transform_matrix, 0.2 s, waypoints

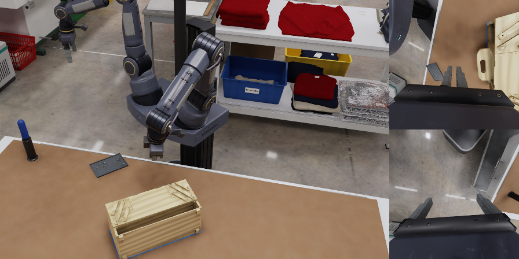R 235 -488 312, 0 0 -100, 71 71 0, 110. L 415 275 217, -12 -28 -95, 66 69 -29, 10. Base. Camera 1134 1081 1186, -60 -51 -62, -66 75 2
right matrix: -0.705 0.709 -0.001 0.235 0.709 0.705 0.001 -0.488 0.002 0.001 -1.000 0.312; gripper: 0.110
left matrix: -0.741 0.661 -0.117 0.415 0.663 0.693 -0.282 0.275 -0.106 -0.287 -0.952 0.217; gripper: 0.010
base: 0.000 0.000 0.000

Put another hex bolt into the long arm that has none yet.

right matrix: -0.705 0.709 -0.001 0.234 0.709 0.705 0.002 -0.488 0.002 0.001 -1.000 0.312
left matrix: -0.795 0.564 -0.221 0.419 0.604 0.764 -0.225 0.224 0.042 -0.313 -0.949 0.208
